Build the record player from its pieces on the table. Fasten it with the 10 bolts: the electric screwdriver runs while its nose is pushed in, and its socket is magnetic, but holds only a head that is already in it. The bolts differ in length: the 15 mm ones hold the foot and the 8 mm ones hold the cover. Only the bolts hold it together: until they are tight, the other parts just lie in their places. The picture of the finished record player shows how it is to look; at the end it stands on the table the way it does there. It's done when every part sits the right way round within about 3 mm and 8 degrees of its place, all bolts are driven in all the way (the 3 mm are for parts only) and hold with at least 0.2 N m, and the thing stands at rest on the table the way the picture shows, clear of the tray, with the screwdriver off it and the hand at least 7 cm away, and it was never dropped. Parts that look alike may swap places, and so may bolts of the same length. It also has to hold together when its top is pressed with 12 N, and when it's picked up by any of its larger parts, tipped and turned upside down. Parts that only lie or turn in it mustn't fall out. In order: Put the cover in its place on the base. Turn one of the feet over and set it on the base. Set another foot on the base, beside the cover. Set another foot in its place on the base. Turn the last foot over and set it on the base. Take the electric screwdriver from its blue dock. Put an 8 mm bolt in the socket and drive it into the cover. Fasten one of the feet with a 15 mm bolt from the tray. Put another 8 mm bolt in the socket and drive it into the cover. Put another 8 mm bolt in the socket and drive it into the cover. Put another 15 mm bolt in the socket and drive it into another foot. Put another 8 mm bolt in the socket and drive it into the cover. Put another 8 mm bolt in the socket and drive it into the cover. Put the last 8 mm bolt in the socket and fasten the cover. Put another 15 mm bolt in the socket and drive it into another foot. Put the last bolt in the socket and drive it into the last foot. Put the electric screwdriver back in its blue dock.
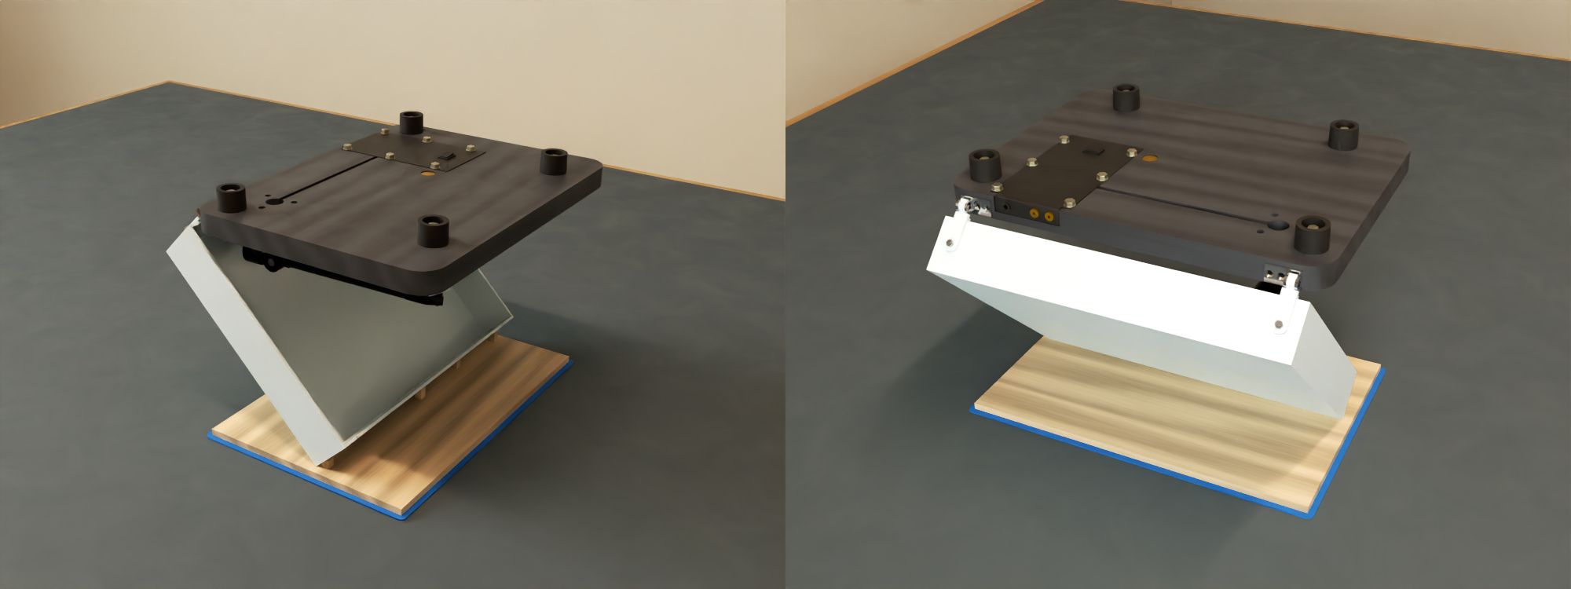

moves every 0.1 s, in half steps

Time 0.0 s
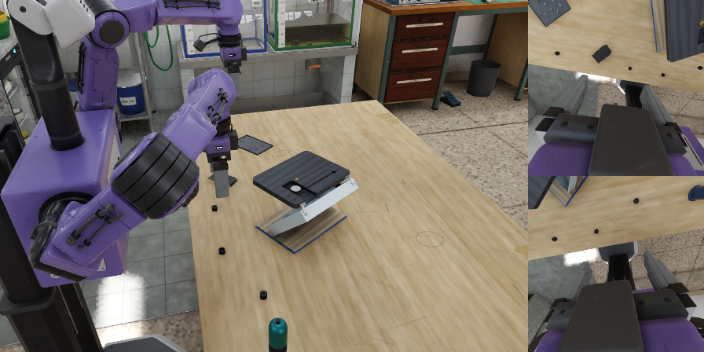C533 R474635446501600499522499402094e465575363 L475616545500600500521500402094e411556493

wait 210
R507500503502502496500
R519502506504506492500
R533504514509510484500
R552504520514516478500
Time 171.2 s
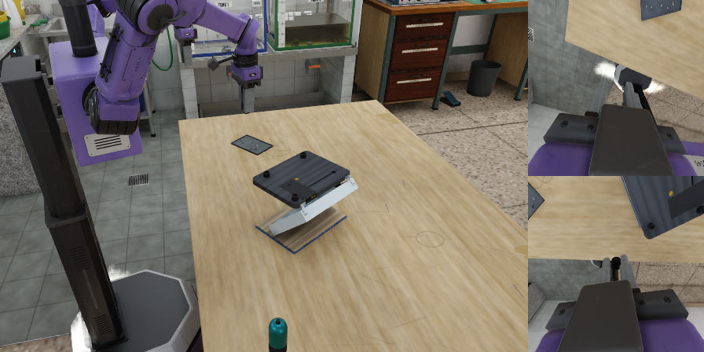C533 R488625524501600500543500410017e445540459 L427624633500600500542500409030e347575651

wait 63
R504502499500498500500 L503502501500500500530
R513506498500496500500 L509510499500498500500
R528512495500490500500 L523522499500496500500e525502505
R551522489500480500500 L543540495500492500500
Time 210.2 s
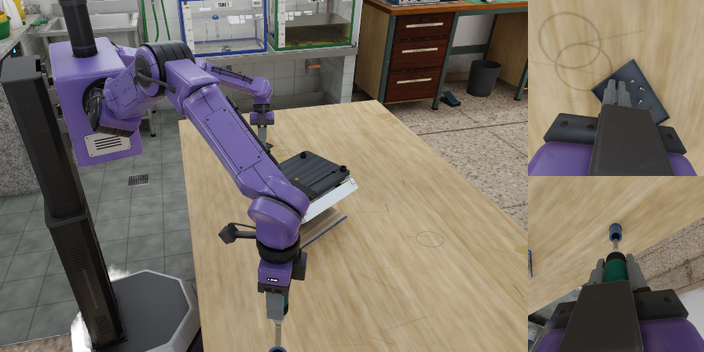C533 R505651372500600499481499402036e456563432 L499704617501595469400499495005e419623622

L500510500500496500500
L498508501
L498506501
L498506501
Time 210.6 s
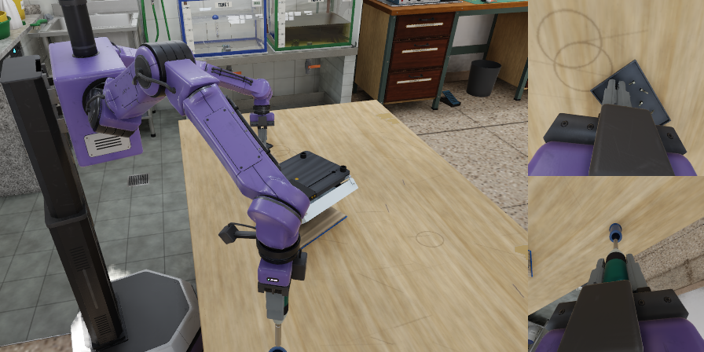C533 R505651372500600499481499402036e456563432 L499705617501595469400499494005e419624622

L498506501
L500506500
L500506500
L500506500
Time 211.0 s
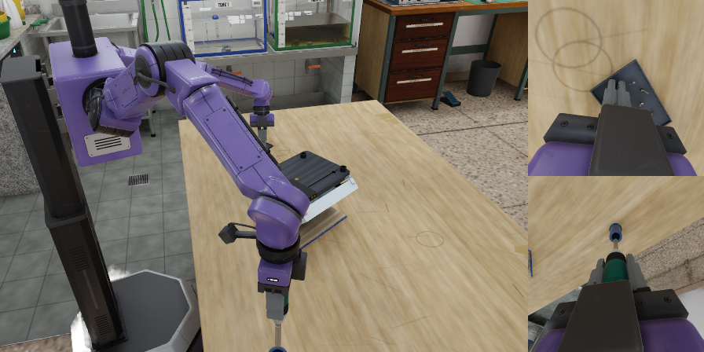C533 R505651372500600499481499402036e456563432 L499706617501595469400499494005e419625621

L498500501
hold
hold
hold
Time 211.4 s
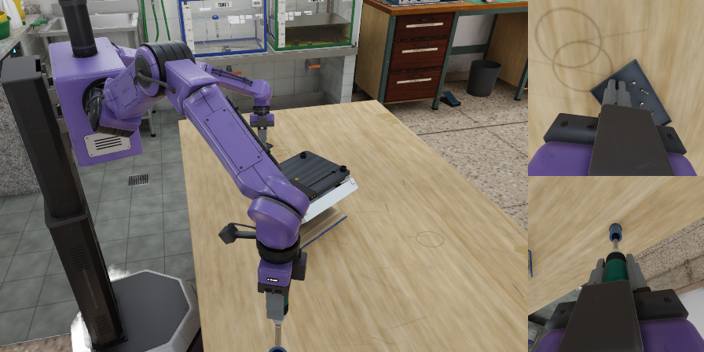C533 R505651372500600499481499402036e456563432 L499706617501595469400499494005e419624621

hold
hold
L500500500
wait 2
L499498503
L498498508
L498498516
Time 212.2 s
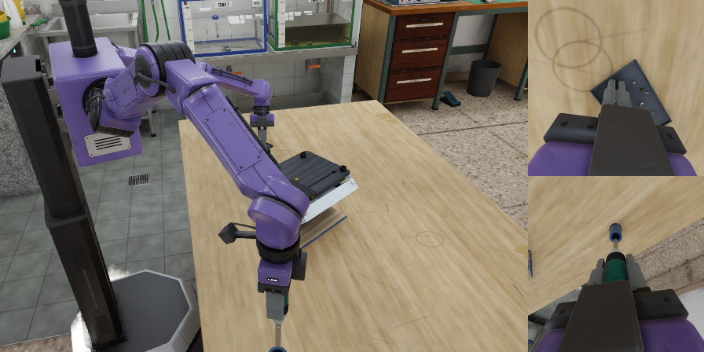C533 R505651372500600499481499402036e456563432 L499706617501595469400499494005e419624621

L498500518503500501500
L498500516507500500500
L497502509516500502500
L499502503523500501500
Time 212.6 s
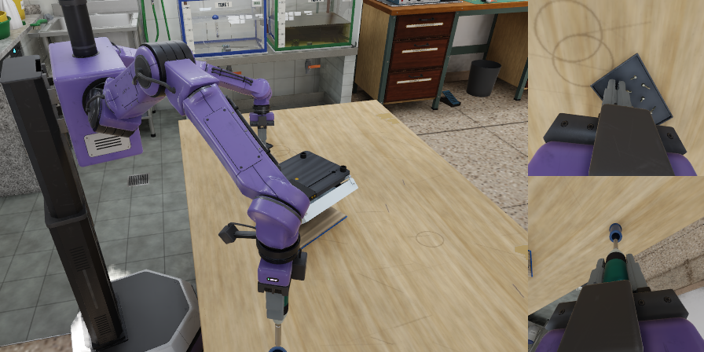C533 R505651372500600499481499402036e456563432 L499706620501596472400499494005e419624621

L500502500533500502500
L500500500540500502500
L500500500540500502500
L498500501534500501500
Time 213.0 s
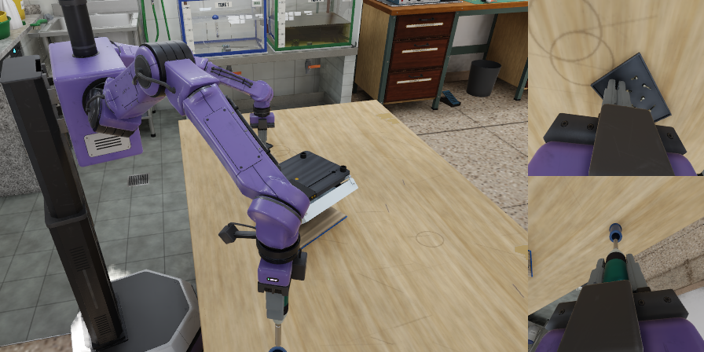C533 R505651372500600499481499402036e456563432 L499706619500599490400499493005e420620622

L499500503523500501500
L499500503513500501500
hold
hold
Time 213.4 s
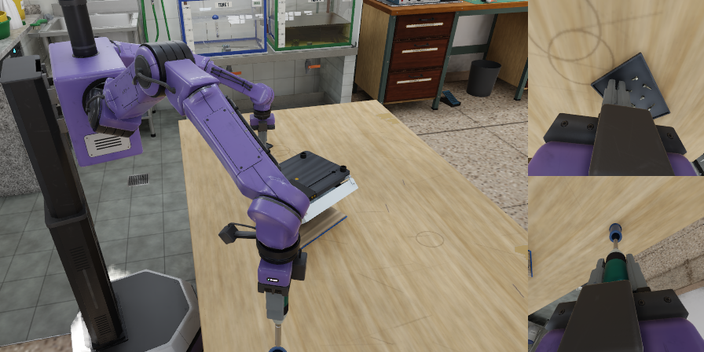C533 R505651372500600499481499402036e456563432 L499706620499600500400499493005e421618622

hold
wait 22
L500500500500496500500
L500502500500486500500
L500504500500480500500
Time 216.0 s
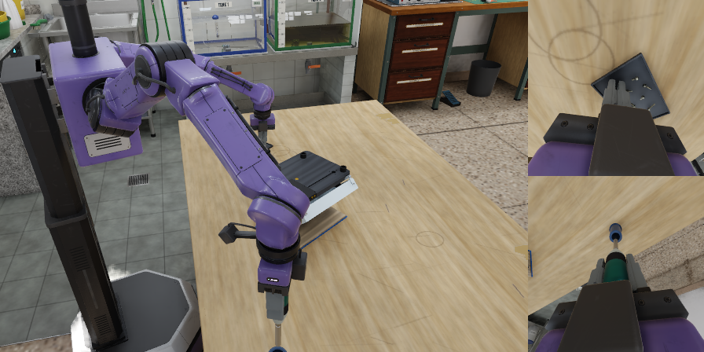C533 R505651372500600499481499402036e456563432 L499706620499600500400499492005e421618621

hold
L498506501
L498506501500496500500
L498506501
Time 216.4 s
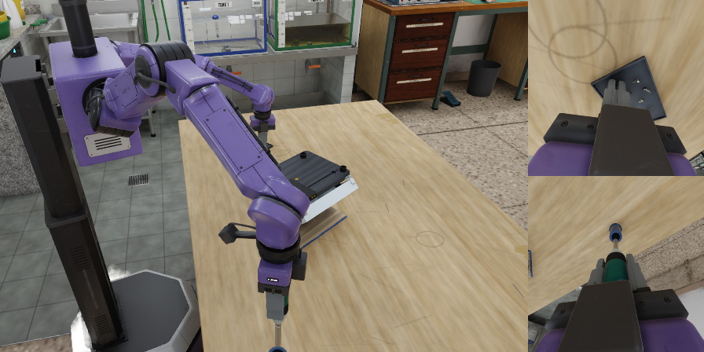C533 R505651372500600499481499402036e456563432 L499706620499600500401499484005e421618621

L498506501
L498500501
hold
hold
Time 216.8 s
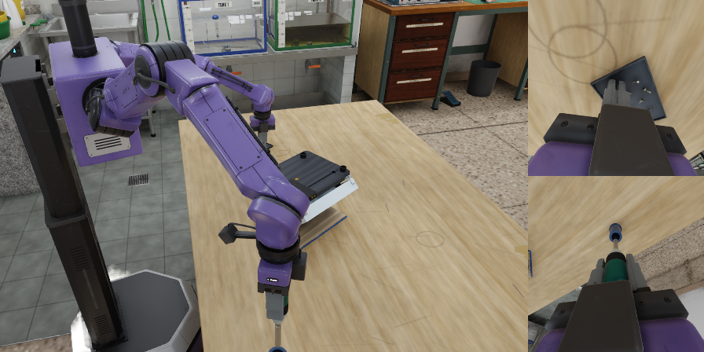C533 R505651372500600499481499402036e456563432 L499706620499600500401499484005e421618621

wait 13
L500500500500500500495
hold
hold
hold
L499500503
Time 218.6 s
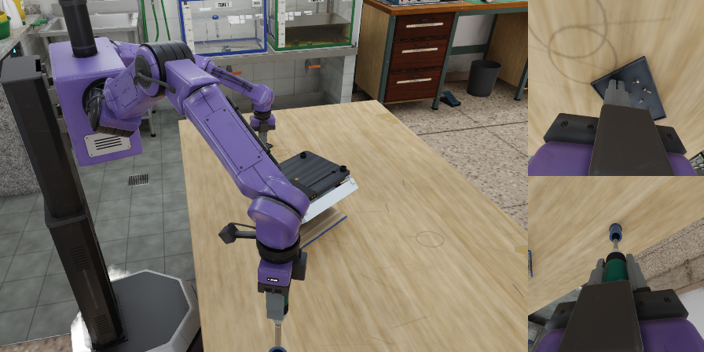C533 R505651372500600499481499402036e456563432 L499706619499600500401499484002e421618621

hold
hold
L498500501
hold
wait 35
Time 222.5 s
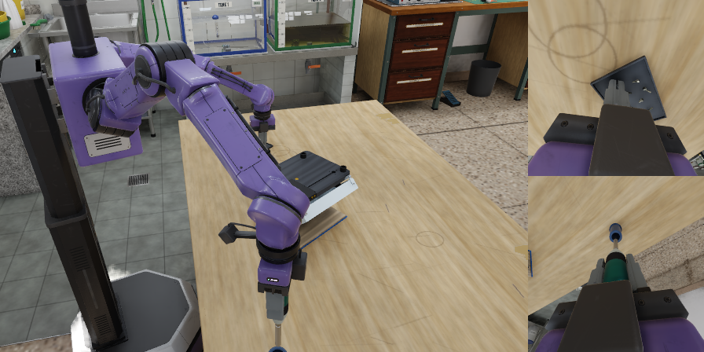C533 R505651372500600499481499402036e456563432 L499706620499600500401499484002e421618621

hold
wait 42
R499496503 L500498500
R502488511 L500494500
R505478521500498500500e507484524 L498484501
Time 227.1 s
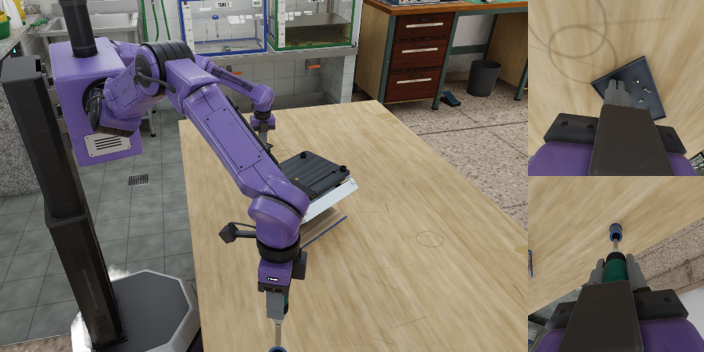C533 R505651372500600499481499402036e456562432 L499706619499600500401499484002e421618621

R512460543500496500500 L496472498500496500500
R520444564500494500500 L493462497497488499500
R527428586500492500500e500448568 L486454490496474501500
R531420602500492500500 L481448486491458501500
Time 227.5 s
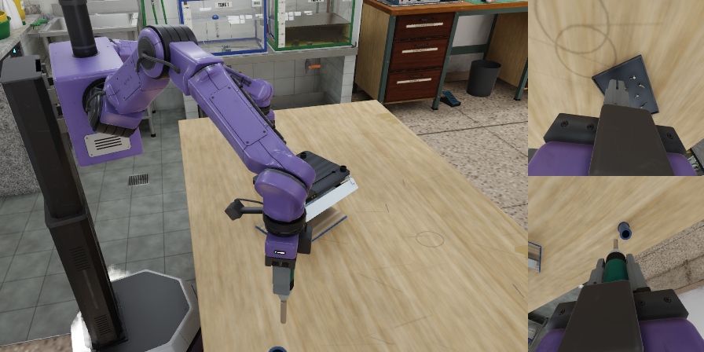C533 R508643381500600499484499401036e457557439 L498701619499600499403499477002e420614624

R533416613500490500500 L473450478487440502500
R535420619500490500500 L466452472482428502500
R540426623501488502500 L464456464479420505500e467458547
R542432626503488501500e490464574 L462458463476416504500
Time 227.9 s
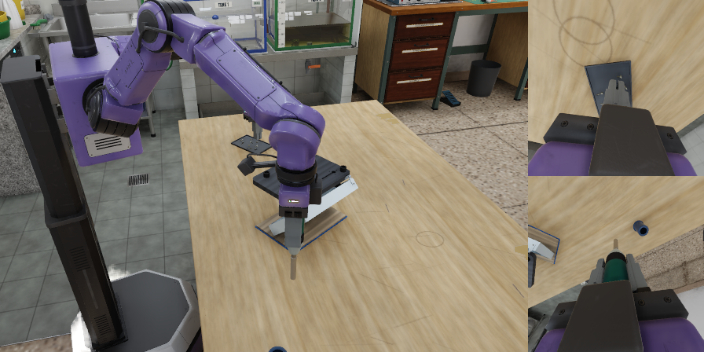C533 R514632399500600499489499401036e455549451 L493693615501600491417496444002e417607630

R546440628503488501500 L463460460474416508500e463466542
R546444628502488499500 L463458460471416510500
R543452630500486500500 L463460460467416513500
R540456630500486500500 L463460460467418515500
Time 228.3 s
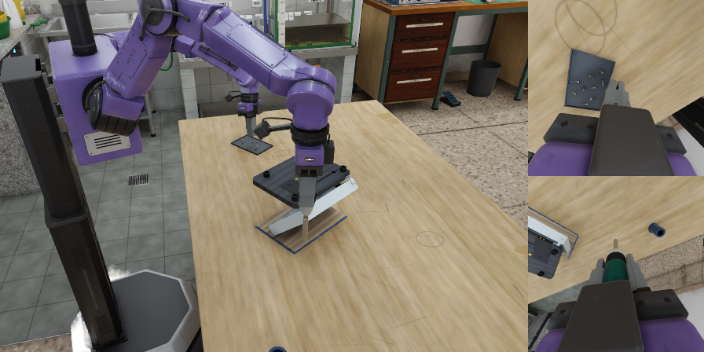C533 R521624418500600499496499400036e454544462 L486688609503597477450482416002e411601637

R535460633500486500500 L463460460465420519500
R534464634500486500500 L463460460463422520500e458482534
R529468638500486500500 L463462460461422524500
R525472640500486500500 L466462460459424525500
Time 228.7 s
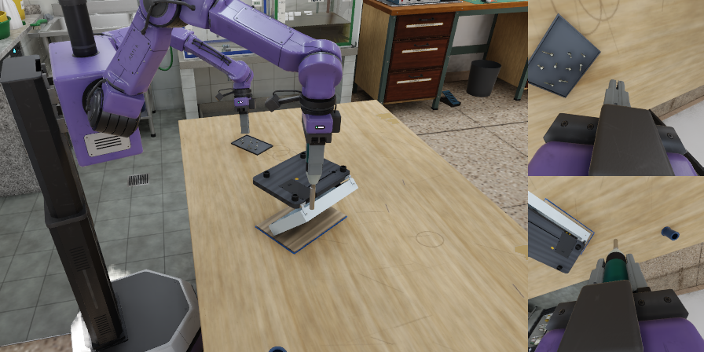C533 R526619438500600499503499400036e453543472 L480682602506592461490462408002e405597642

R519476642502486499500 L467460459457426529500
R516480644503486501500 L469458461457430532500
R511486645501484502500 L466456460455432538500e458498527
R507488645500484500500 L464456462454434539500
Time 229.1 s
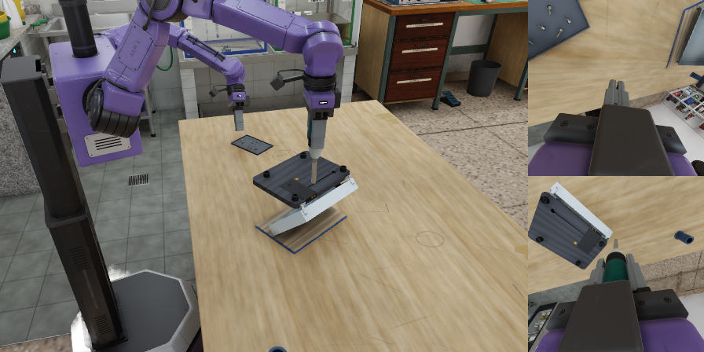C533 R529616460500600499511499401036e450542481 L475676596509583444531445423002e399596646

R504490648500484500500 L464456464453436542500
R498492649502486499500e483504565 L464456464453440544500
R492494648502486499500 L465456466452442547500
R485496645502486499500 L465456463449446549500
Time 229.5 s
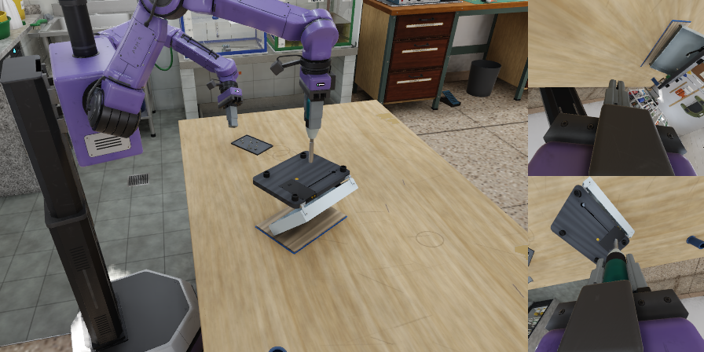C533 R529615483501600499519499402036e448542491 L470669590512570429565441453002e392596650

R478498641500484500500e474500547 L465456463448450552500
R472498640500484500500 L468456464447454553500
R466498639501484502500 L466456465446456556500
R461498638501486502500 L466456465446460559500e464522515
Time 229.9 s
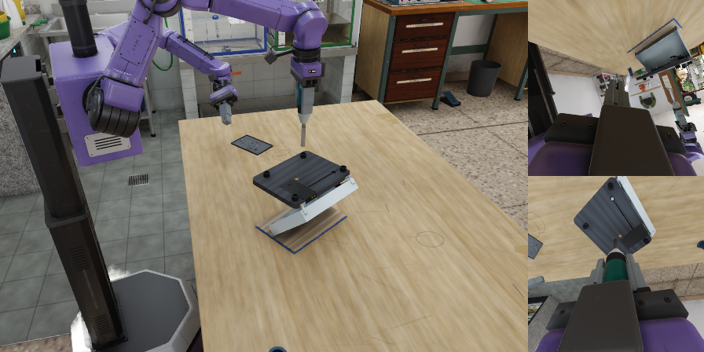C533 R525615504501600499527499404036e444543498 L465662584514552416588455487002e387597652

R453500636501486502500e469496526 L465454466446464559500
R443500633500486500500e471490508 L466454465446470559500
R438502632502484499500e474482498 L472456463450474554500
R431502629502484499500e482486491 L476464458456480549500
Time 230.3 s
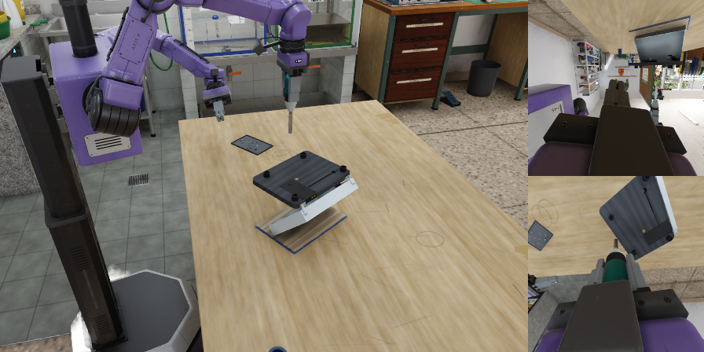C533 R517616524501600499534499406036e439542501 L460655579517532407598484512002e382600654

R429504626502484499500e486490490 L486472454467486537500
R425502624501484502500e490492490 L494482456478492525500
R419502618501486502500e495492489 L499492462487496513500
R410502612501486502500e493492490 L502496472
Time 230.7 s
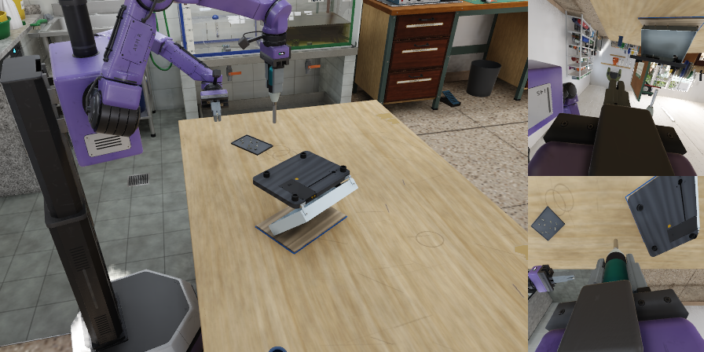C533 R506617543501600499541499409036e437541500 L459653573517523404598499517002e383602654

R400502605502486499500e494492487 L500500483
R391500599502484499500e491492487
R386498592502484499500e494492487
R382494586501484502500e492494491
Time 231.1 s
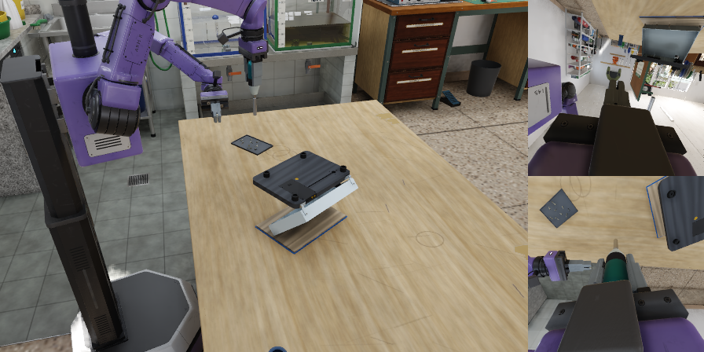C533 R490617558501600499549498413036e436539499 L459653571517522404598500518002e383602654

R379492575501484502500e492492491
R376490563501486502500e492492488
R380488551500486500500e498492482
R389486539500488500500e505496482
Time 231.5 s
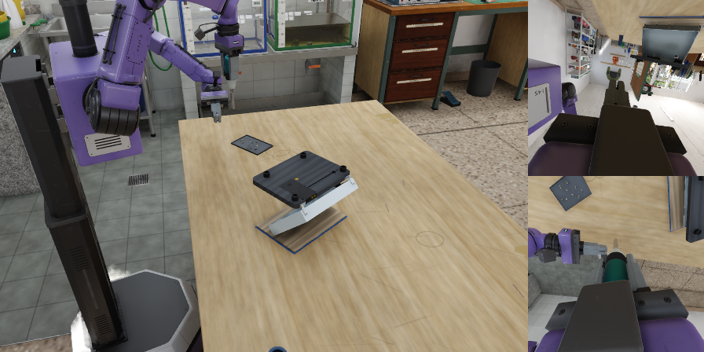C533 R472616568501600499555498417036e434538497 L459653571517522404598500518002e383602654

R411488529501490502500
R438490518e508500490
R463494510501496502500
hold
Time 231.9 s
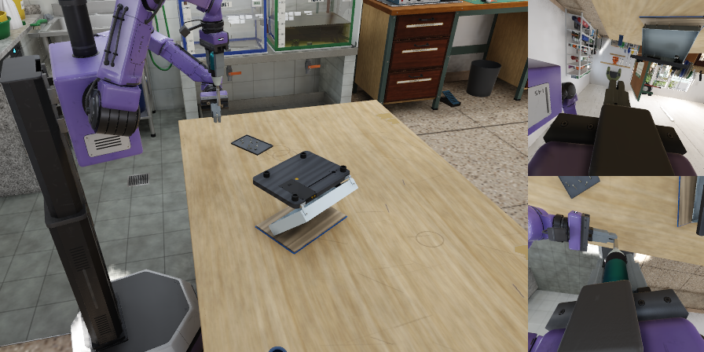C533 R462615571501600500558499419036e435538495 L459653571517522404598500518002e383602654

hold
hold
hold
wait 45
R499502498
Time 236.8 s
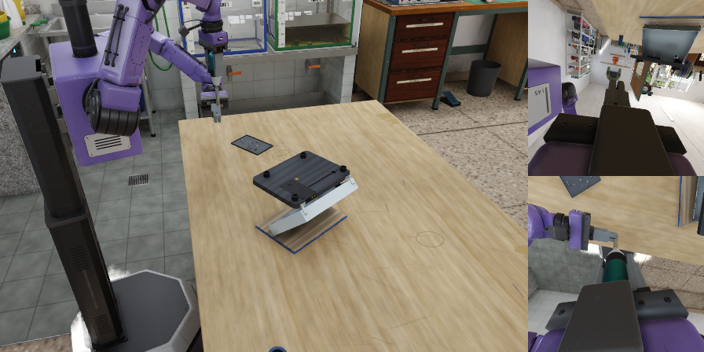C533 R462615572501600500558499419036e435538495 L459653571517522404598500518002e383602654

R498510497
R498520497
R497526495
R497524495
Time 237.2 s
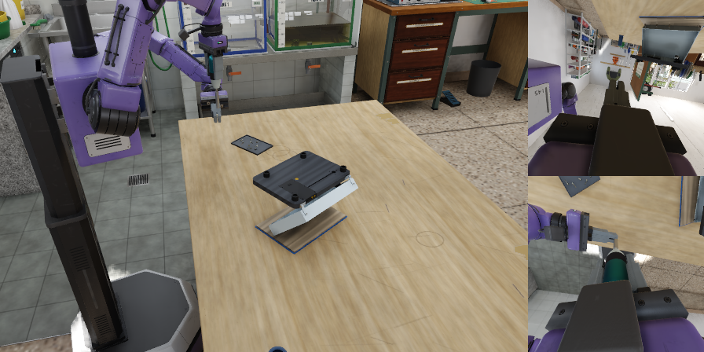C533 R461618571501600500558499419036e435538495 L459653571517522404598500518002e383602654

hold
hold
hold
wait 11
R499502498
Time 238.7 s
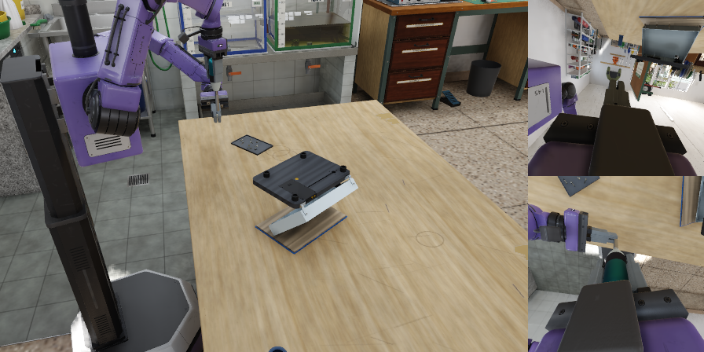C533 R461619571501600500558499419036e435538496 L459653571517522404598500518002e383602654

R499506498
R498510497
R499512498
R499510498 L500498500
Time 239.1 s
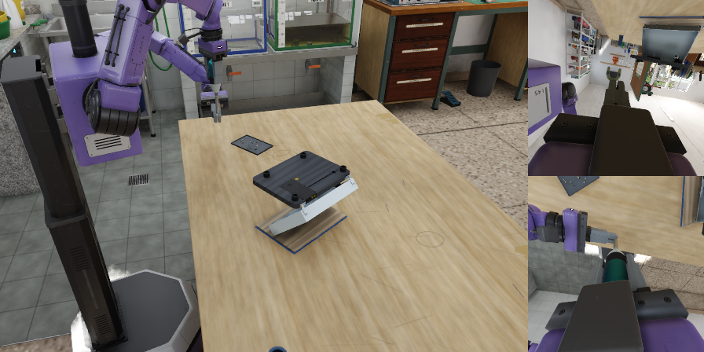C533 R461621571501600500558499419036e435538496 L459653571517522404598500518002e383602654

hold
R499504498
R499502498
R499504498
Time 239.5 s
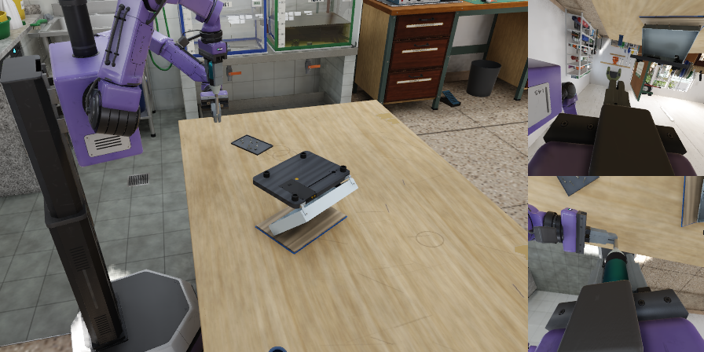C533 R461622571501600500558499419036e435538496 L459652571517522404598500518002e383602654

hold
R499504498
R500498500
hold
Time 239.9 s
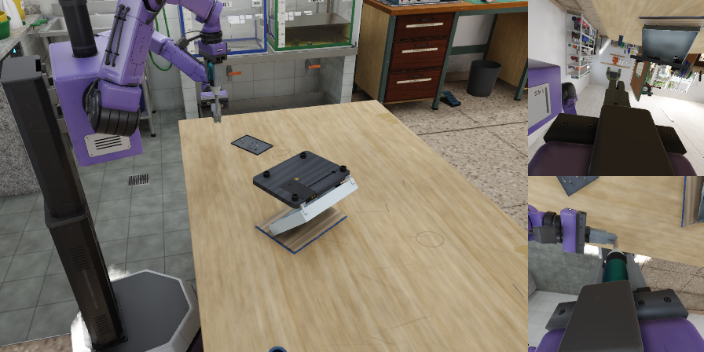C533 R461622571501600500558499419036e435538496 L459653571517523404598500518002e383602654

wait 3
R499498498
hold
hold
R498500501
R497500502
R494500502
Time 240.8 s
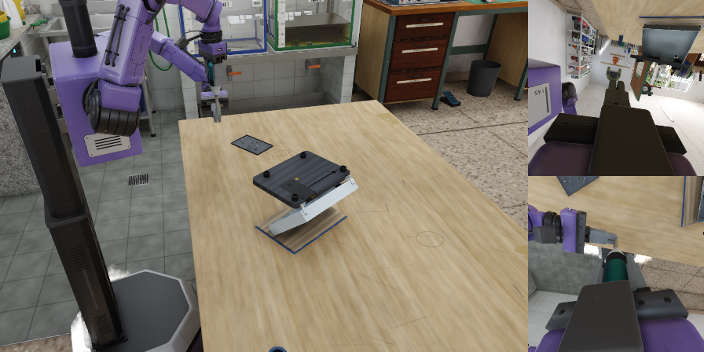C533 R461622571501600500558499419036e435538496 L459652571517522404598500518002e383602654

R491500501
R492498496
R495498493
R499498491
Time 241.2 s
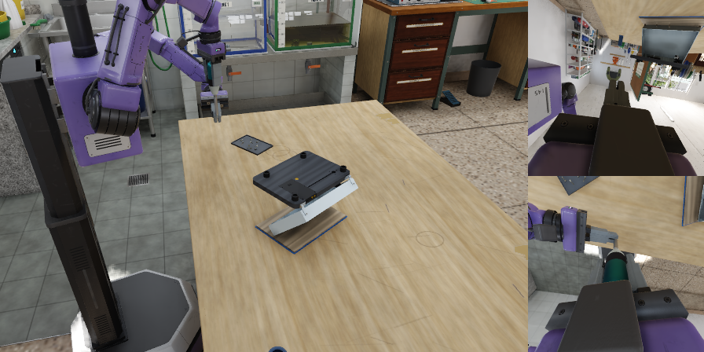C533 R460622571501600500558499419036e435538496 L459652572517522404598500518002e383602654

R503500493
R506500498
R507500503
R503500505
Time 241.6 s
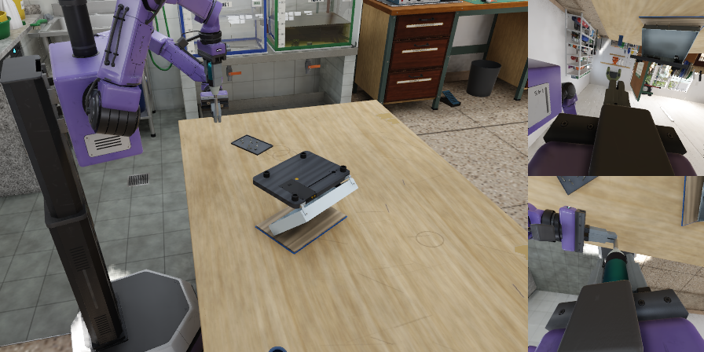C533 R460622570501600500558499419036e435538496 L459652571517522404598500518002e383602654

R499500506
R495500503
R494498502 L499498498
R494498499
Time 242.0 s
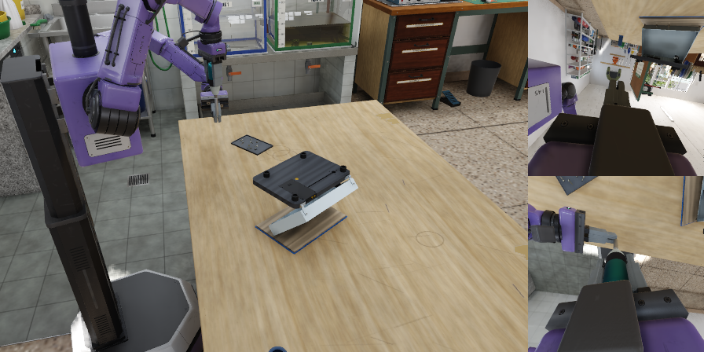C533 R460622570501600499558498419036e435538496 L459653572517522404598500518002e383602654

hold
hold
R500500500501506502500e508502497
R498500501501520502500e514504495
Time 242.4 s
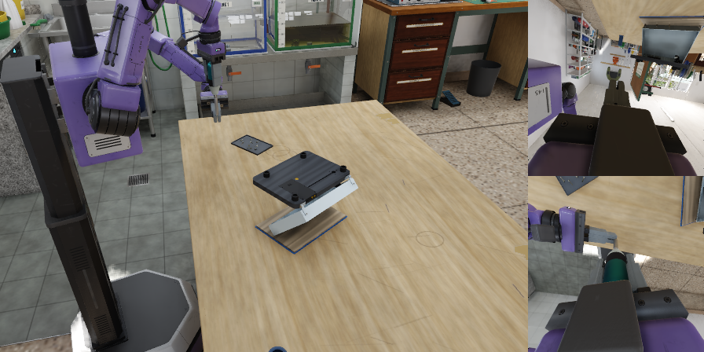C533 R460622570502600499558498419036e434538496 L459652572517522404598500517002e383602654

R498500501501536502500
R498500501501548502500e506502498
R498500501501554502500e506500498
R498500501501556502500
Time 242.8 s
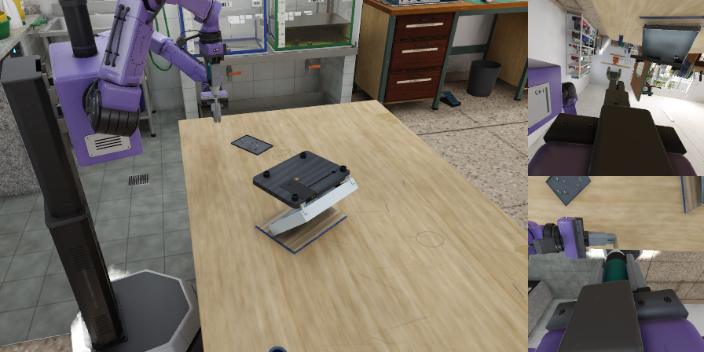C533 R460622570501600499540498408036e435538496 L459652572517522404598500517002e383602654

R500500500501550502500e504500499
R500500500501534502500
hold
hold
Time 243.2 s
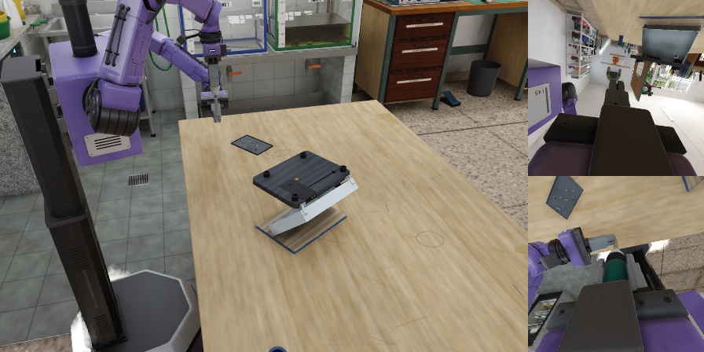C533 R460622571501600498519498402036e435538496 L459652572517522404598500518002e383602654

hold
hold
hold
hold
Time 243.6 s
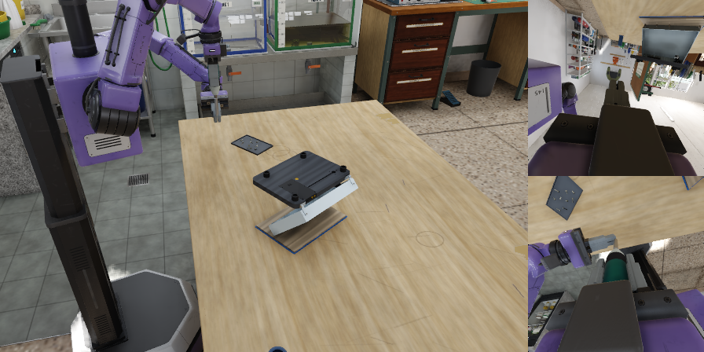C533 R460622571501600498518498402036e435538496 L459652572517522404598500518002e383602654

R498500501501504502500
R498500501501520502500e503502498
R498500501501536502500e505502497
R500500500502548499500
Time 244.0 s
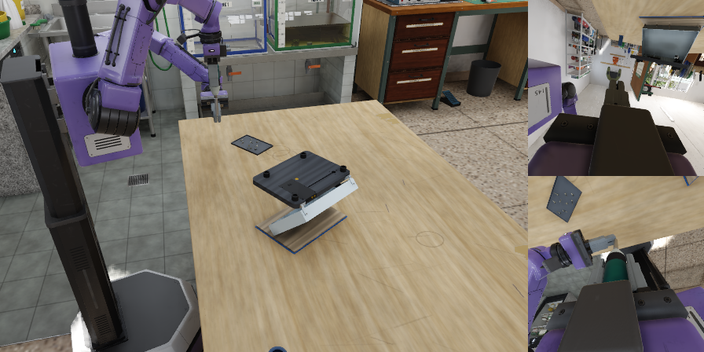C533 R460622571501600498511498401036e436538496 L459652572517522404598500518002e383602654

R500500500503552501500e496498501
R500498500502554499500e502500499
R500498500500550500500
R500498500500536500500
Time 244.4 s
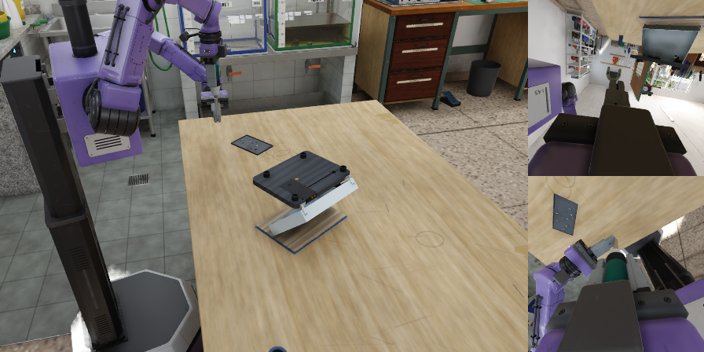C533 R460622571501600498484499401036e435538496 L459652572517522404598500518002e383602654

hold
hold
hold
hold
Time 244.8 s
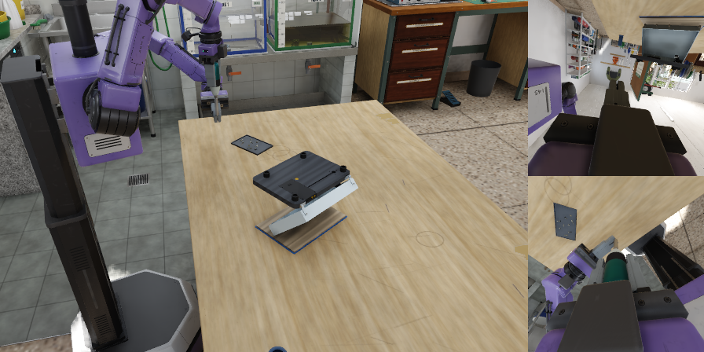C533 R460623571500600498475498403036e435538497 L459652572517522404598500518002e383602654

hold
hold
L500502500500500500514
L500502500500500500509
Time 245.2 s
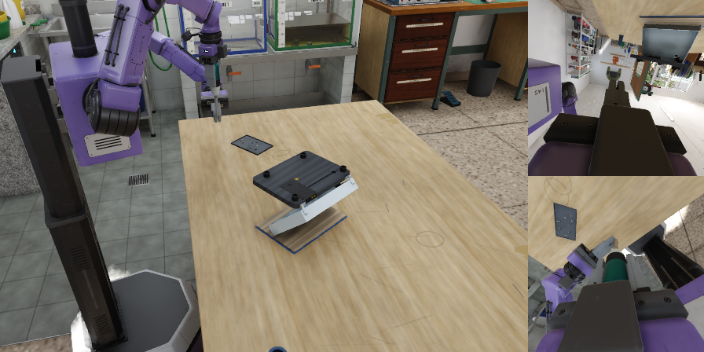C533 R460623571500600498475499403036e435538497 L459652572517522404598500518015e383602654

hold
R499498498
R499494498
R500484500
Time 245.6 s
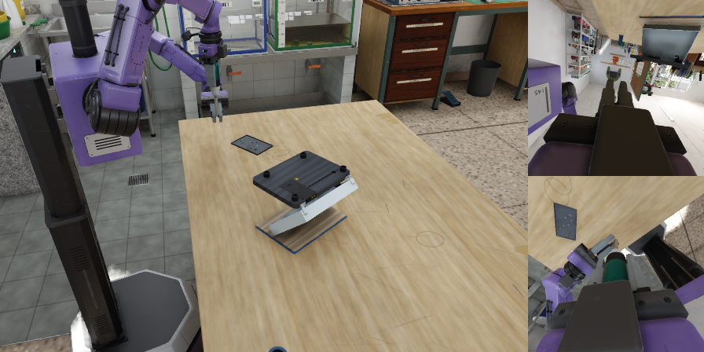C533 R460622571500600498475499403036e435538497 L460653572517522404598500518011e383602654

R500474500 L499498498
R500468500
R500470500
R499478498
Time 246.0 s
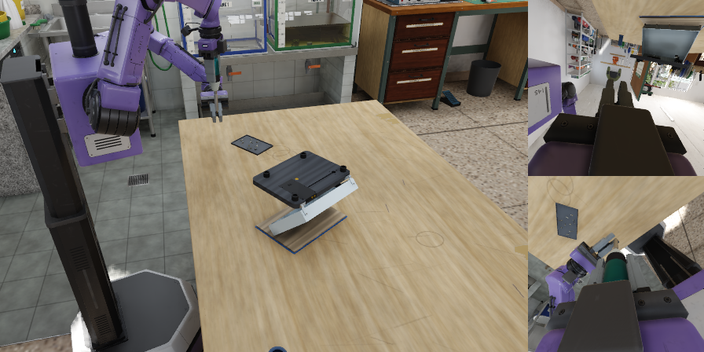C533 R460618571500600499475499403036e434538496 L459652571517522404598500518011e383602654

hold
hold
hold
hold
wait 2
